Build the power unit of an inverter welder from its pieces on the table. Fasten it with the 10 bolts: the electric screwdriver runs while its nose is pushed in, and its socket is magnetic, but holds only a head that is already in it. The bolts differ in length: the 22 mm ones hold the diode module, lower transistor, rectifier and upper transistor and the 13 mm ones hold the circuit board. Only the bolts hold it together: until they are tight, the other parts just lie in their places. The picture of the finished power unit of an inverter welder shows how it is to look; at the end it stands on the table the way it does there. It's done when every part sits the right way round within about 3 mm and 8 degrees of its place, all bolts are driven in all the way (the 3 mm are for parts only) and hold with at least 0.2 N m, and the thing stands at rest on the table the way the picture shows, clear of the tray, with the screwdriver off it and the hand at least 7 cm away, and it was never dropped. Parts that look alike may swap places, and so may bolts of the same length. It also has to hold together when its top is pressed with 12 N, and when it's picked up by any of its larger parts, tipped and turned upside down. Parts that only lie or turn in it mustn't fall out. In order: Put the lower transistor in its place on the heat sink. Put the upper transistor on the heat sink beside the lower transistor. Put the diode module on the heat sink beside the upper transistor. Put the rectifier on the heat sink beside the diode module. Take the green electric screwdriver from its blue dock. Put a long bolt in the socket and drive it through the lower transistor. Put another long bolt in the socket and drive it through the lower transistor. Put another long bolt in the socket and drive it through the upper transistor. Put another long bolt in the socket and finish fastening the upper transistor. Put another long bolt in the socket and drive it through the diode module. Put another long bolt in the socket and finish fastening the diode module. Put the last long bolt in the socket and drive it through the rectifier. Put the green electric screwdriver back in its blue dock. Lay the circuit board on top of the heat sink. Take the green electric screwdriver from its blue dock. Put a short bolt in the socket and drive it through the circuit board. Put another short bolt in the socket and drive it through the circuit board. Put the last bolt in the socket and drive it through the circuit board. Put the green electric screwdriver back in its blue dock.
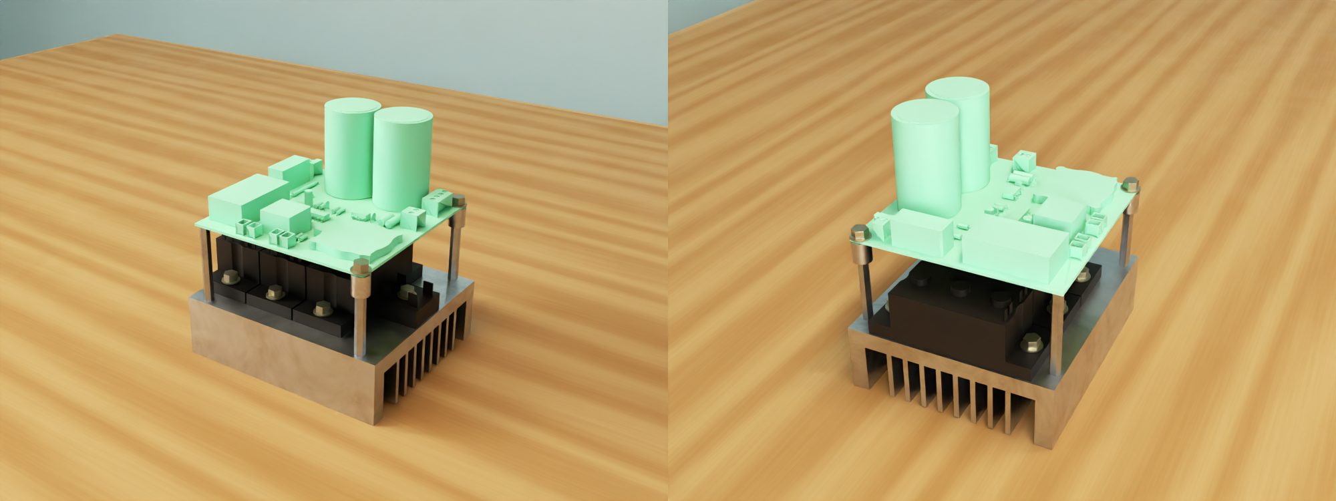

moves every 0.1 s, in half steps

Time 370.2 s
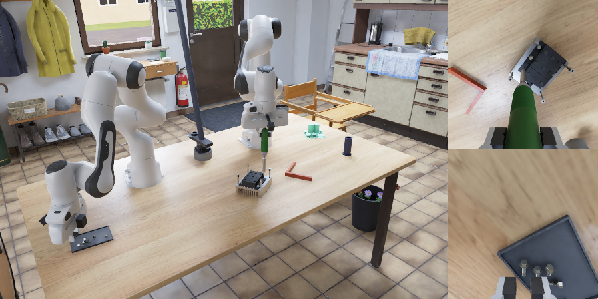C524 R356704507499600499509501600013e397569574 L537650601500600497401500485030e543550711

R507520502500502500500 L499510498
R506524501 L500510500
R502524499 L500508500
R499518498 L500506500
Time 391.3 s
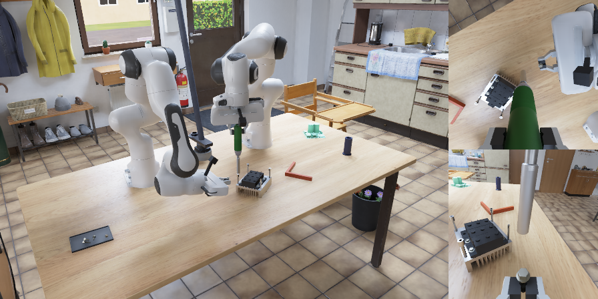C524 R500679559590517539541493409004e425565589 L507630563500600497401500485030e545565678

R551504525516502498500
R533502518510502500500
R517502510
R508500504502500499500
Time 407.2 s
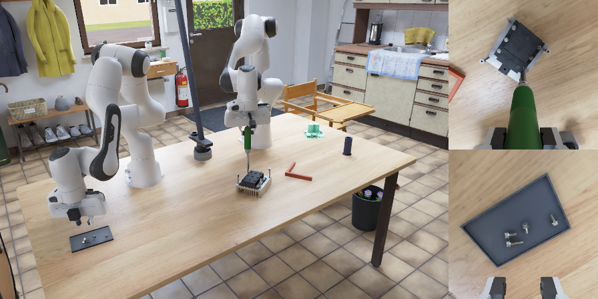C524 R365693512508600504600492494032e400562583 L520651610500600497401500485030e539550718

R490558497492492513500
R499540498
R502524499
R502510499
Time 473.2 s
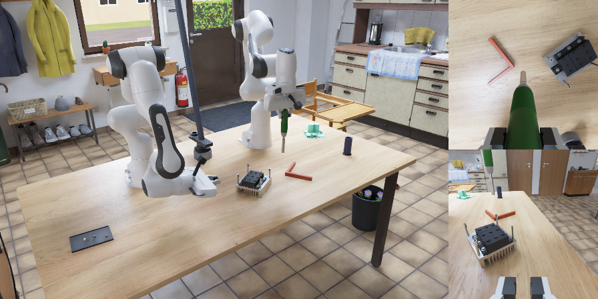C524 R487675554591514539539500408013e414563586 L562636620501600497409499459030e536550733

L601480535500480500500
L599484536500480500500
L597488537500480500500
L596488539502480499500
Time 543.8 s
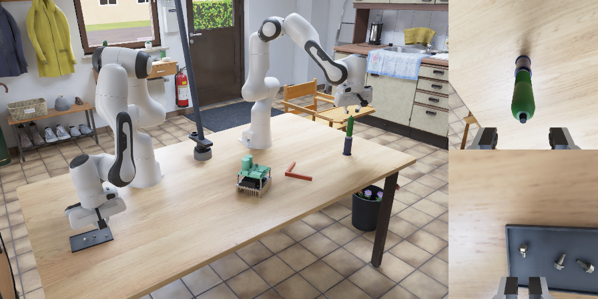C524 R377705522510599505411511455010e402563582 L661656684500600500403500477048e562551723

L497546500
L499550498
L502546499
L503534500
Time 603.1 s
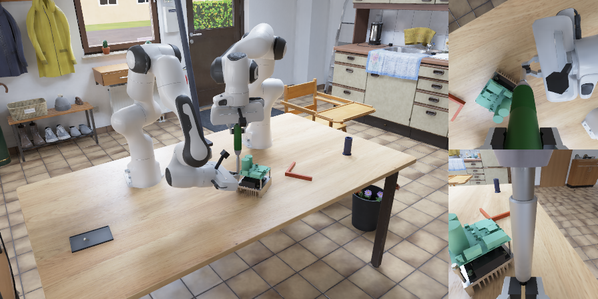C524 R507676563589522539540500408004e429562597 L507630563500600500401499485030e544566677

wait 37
R500500500500500500515
R500500500500500500510
hold
hold
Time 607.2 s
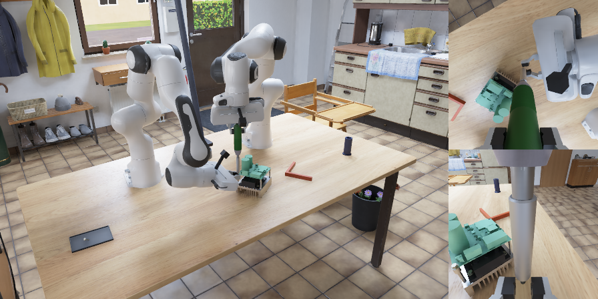C524 R507676563590522539540500408014e429562597 L507630563500600500401500485030e544566677

R495500496
R485498494
R473496487498500501500
R460494483497500502500
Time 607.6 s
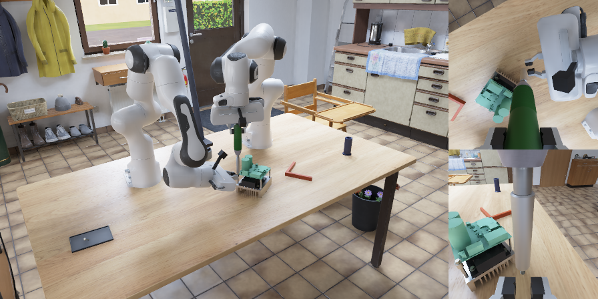C524 R504675562589523539540500408014e428561597 L507630563500600500401500485030e544566677

R444492474492498509500 L504498505
R423490467484496515500 L511496514
R413490463474494522503 L524490529
R403492460469492528500 L543486548
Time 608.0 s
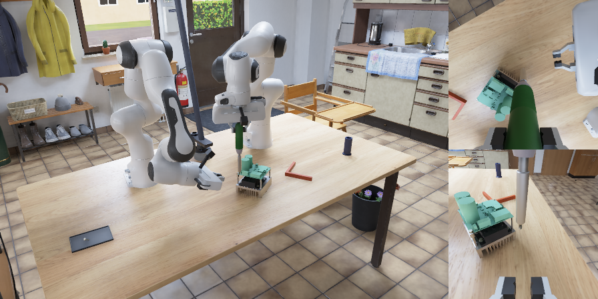C524 R488674555586536537542493409014e419557600 L509629566500600500401500485030e544563681

R400492459464490532500 L558482562
R396492457461486534496 L566482573
R397494459459482535500 L570484578
R397494462458478534500 L570488580
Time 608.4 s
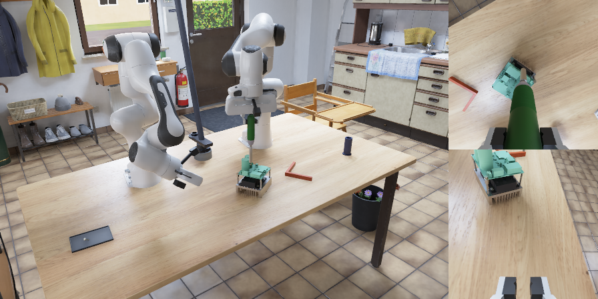C524 R469672547573560532552481416013e405552608 L521626579499600499401499486030e545554698

R397496465458474531500 L567494580
R396496460459470528500 L570504580
R393498460462466526500 L570518578
R393498463464462522500 L565534571
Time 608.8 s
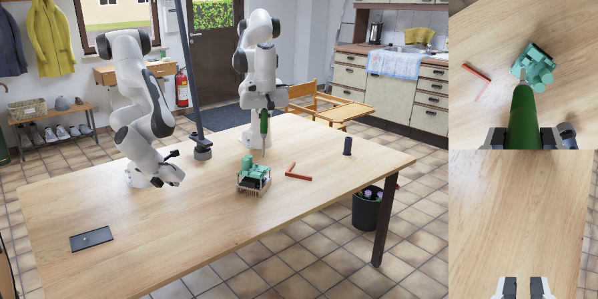C524 R444671538550584522575471440013e396550614 L538627598499600499401499485030e542550716

R394498464464458519503 L549548556
R394502464468452517500 L528556534
R394506464468448514500 L511550514
R395510466471444511500 L502536503
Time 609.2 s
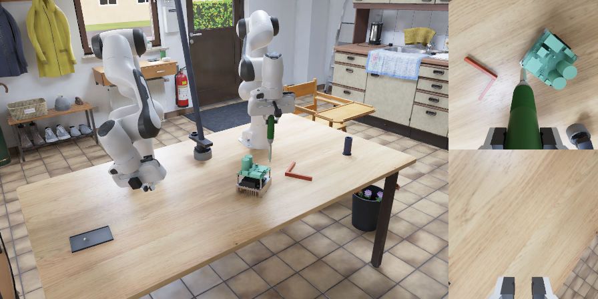C524 R424671531536592515591469473015e392550616 L545637607499600500401499485030e542549721

R396512467473438510495 L500520500
R396514467474434509500
R397516469475430506500 L500500500
R399520471476424505495
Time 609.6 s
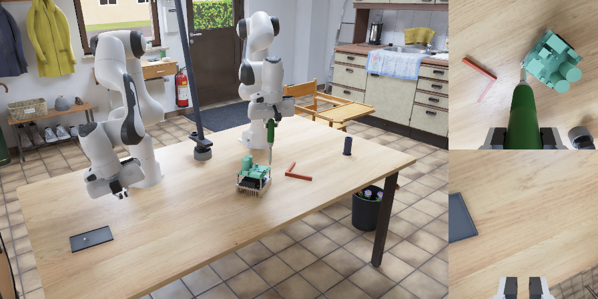C524 R399674523523597509592475531011e392551612 L545642607500600500401500485030e542549720

R400526472478422507500
R407532475480422507500
R412540478483424508500
R421552481483422508500
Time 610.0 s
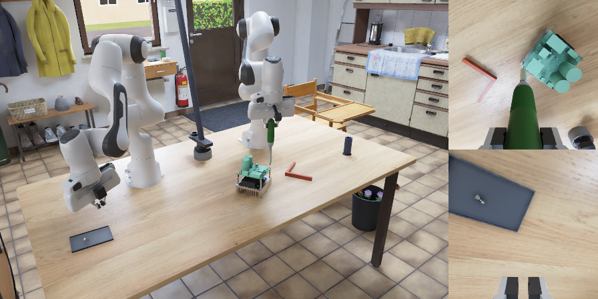C524 R378680518514599506558487580009e396553601 L545642607500600500401500485030e542549720

R429562485484422512500
R443574487486428515500
R458580491489442516500
R478576497492462513500
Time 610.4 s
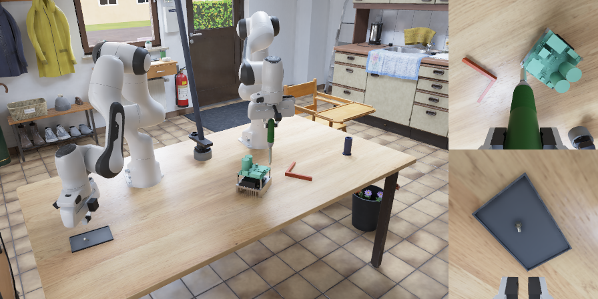C524 R366695516503600501510498600009e401560586 L545642607500600500401500485030e542549720

R492560499496480508500
R497542500498492504500
R498526501
R500512500
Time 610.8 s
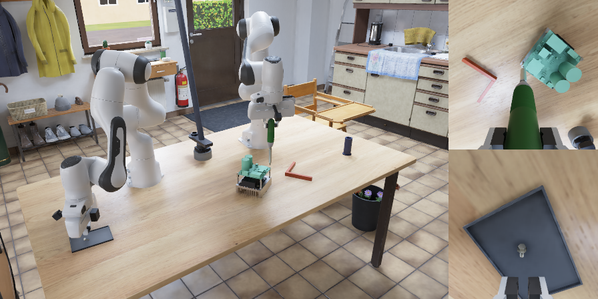C524 R364705516499600500500500600009e401566578 L545642607500600500401500485030e542549719

hold
hold
hold
hold
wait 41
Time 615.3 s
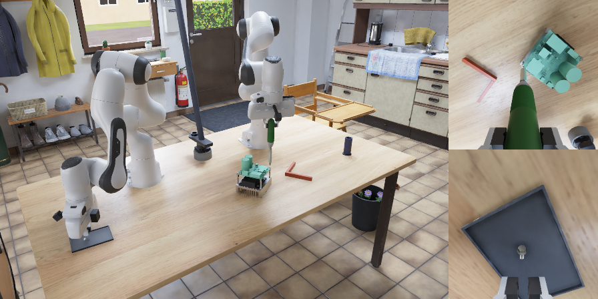C524 R364705516499600500500500600009e401566578 L545642607500600500401500485030e542549719

hold
hold
hold
hold
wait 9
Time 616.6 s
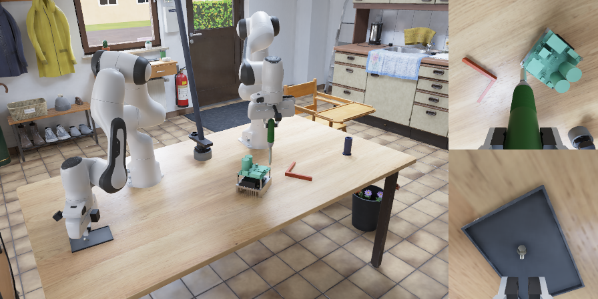C524 R364705516499600500500500600009e401566578 L545642607500600500401500485030e542549719

hold
hold
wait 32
R500508500 L500502500
R502518499500502500500 L500508497
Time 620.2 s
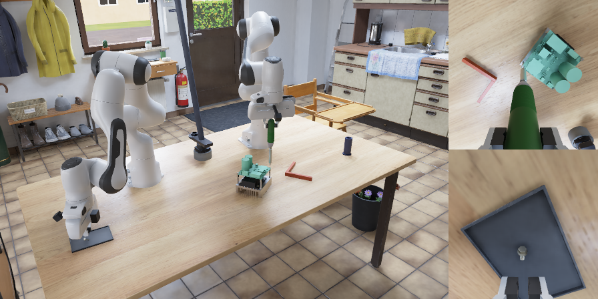C524 R364706515499600500501501600009e401566577 L545642607500600500401500485030e542549719

R500524500 L500512497
R500522500 L502510499
R500518500 L501506502
R502514499 L501504502
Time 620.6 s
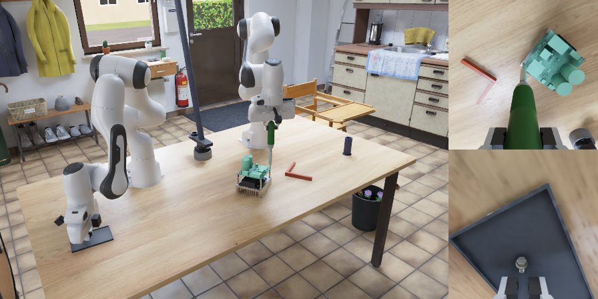C524 R365711515499600500501500600009e401569574 L545644606500600500401500485030e542550718

R499510498 L500504500
R500510500 L500504500
R500508500 L500502500
R500506500 L500502500
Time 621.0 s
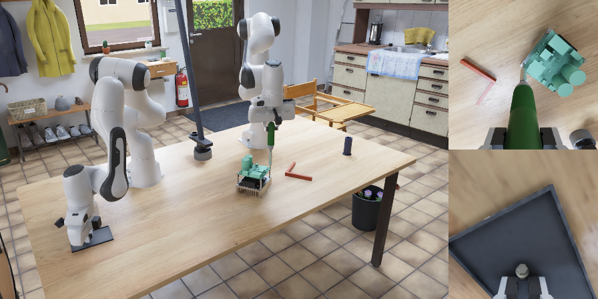C524 R365713515499600500501500600009e401571572 L545645606500600500401500485030e542550718

R500504500 L500502500
R500504500 L500504500
L500504500
L500504500
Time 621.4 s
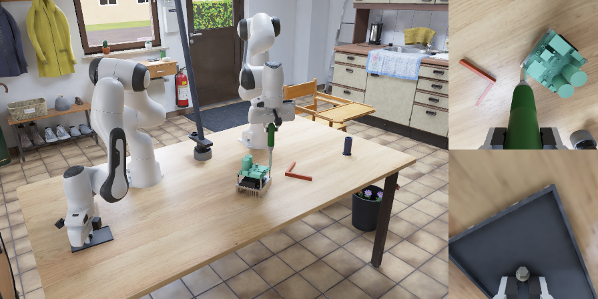C524 R365713515499600500501500600009e401571571 L545646606500600500401500485030e543550717

hold
hold
R500500500500500500497
hold
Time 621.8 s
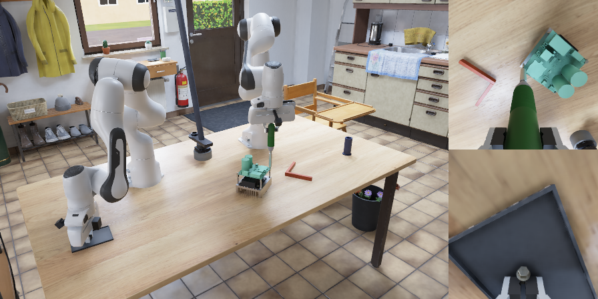C524 R365713515499600500501500600004e400571571 L545647606500600500401500485030e543550717

R500500500500500500497
hold
hold
R500500500500500500505
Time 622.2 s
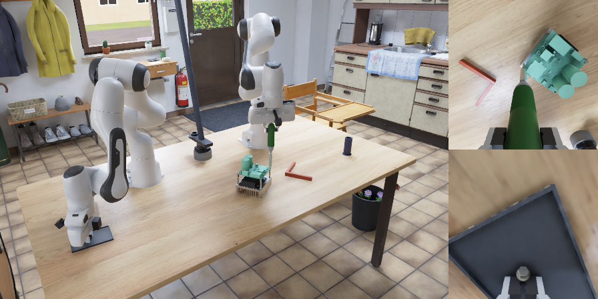C524 R365713515499600500501500600004e400571571 L545647606500600500401500485030e543550717

hold
hold
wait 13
R500496500
R500486500 L500502500
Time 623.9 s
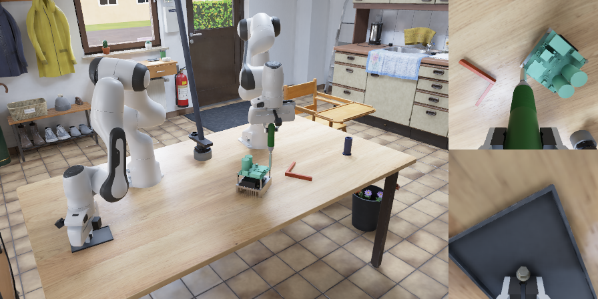C524 R365713515499600500501500600004e401571572 L545647606500600500401500485030e543550717

R502472499500502500500 L500504500
R503454500500508497500 L500506500
R511438504504520492500 L498508501
R533424511508540487500 L498510501
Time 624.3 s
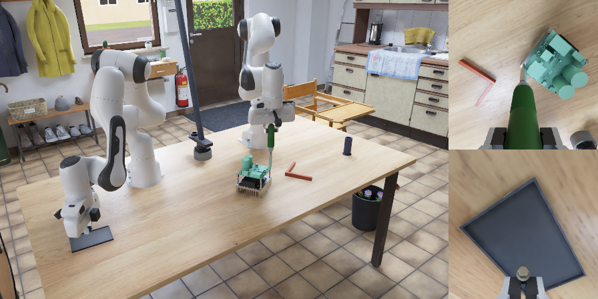C524 R367702516503600501513499599004e401565579 L545647606500600500401500485030e543550717

R560422518510556487500 L500512500
R581432525513566488500 L500510500
R593448531514570489500
R598460535515570494500
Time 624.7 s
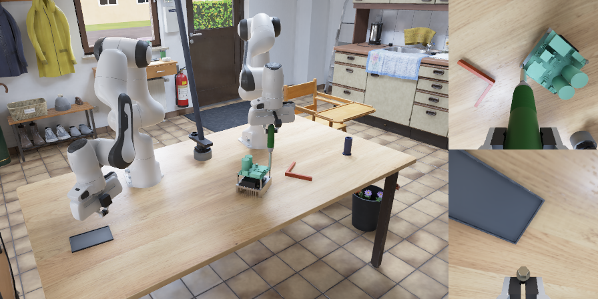C524 R382690520513599504554490584004e400555596 L545648606499600500401499485030e543550716

R602468537516566495500
R605472537516564495500 L500508500
R606476536516564495500
R608482535518562494500
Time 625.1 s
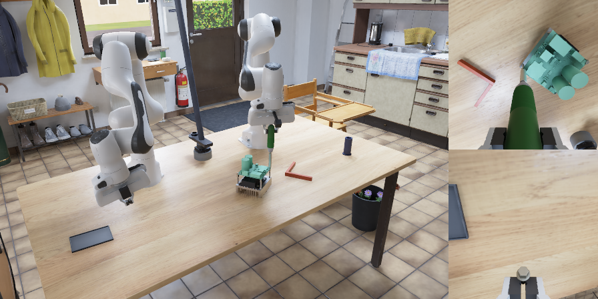C524 R407683529520598508589479539004e396551608 L545648606499600500401499485030e543550716

R609488536518558494500 L501508502
R611492535520556493500
R611494535521556492500 L500508503
R609494536524554492500 L500508503
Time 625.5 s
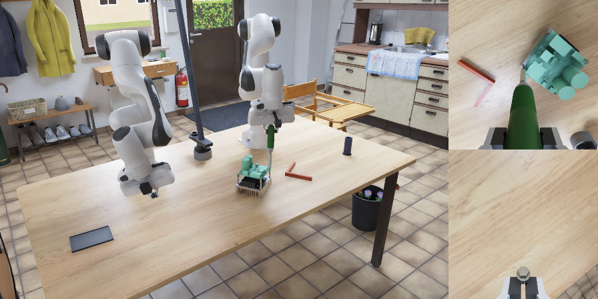C524 R430681537529595512596472494004e397550612 L545648606499600500401499485030e543550716

R607492537524552492500 L501510502
R609494536526550488500
R611496535529548486500
R611498535532544483500
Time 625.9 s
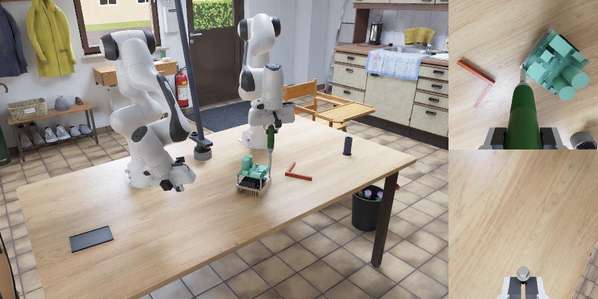C524 R453680544542589518583470453004e402551612 L545649606499600500401499485030e543550716

R610500538536542481500
R607500537539540476500
R607500537543536471500 L500508500
R610500538547532465500
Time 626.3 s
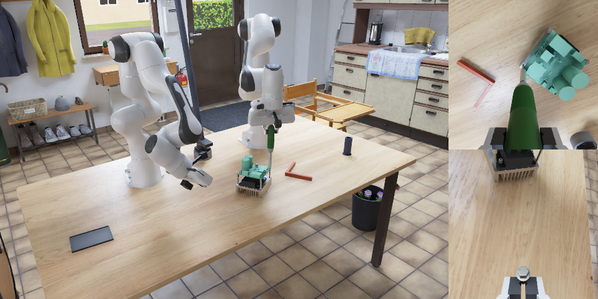C524 R476680553563573527560477424004e411552608 L545649606499600500401499485030e543550716

R613500538550528460500
R609500536552522456500 L501508502
R601500532551516455500e569538456
R585500524542512459500 L501510502
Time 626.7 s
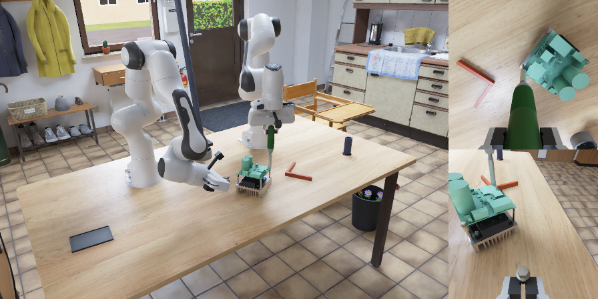C524 R499680561584539537543493410004e424559600 L545649606499600500401499485030e543550716

R566500518532508469500
R543500511520506480500
R526500508510502487500
R511500502
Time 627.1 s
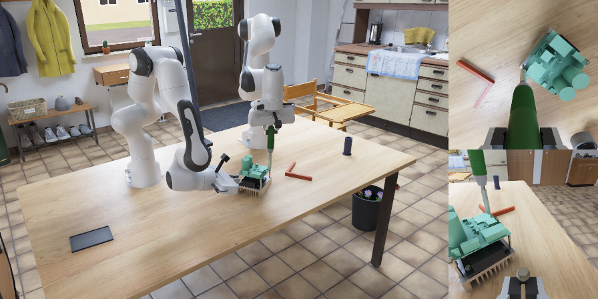C524 R507680563589522539540500408004e431564595 L545649606499600500401499485030e543550716

L501508502
L501510502
hold
hold
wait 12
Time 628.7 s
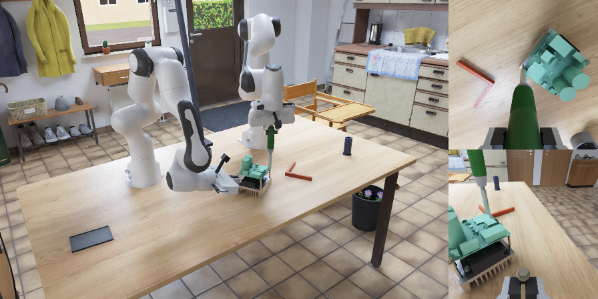C524 R507680563590522539540500408004e432564595 L545649606499600500401499485030e543550716

L500508503
L500502503
L500494500
L500482500
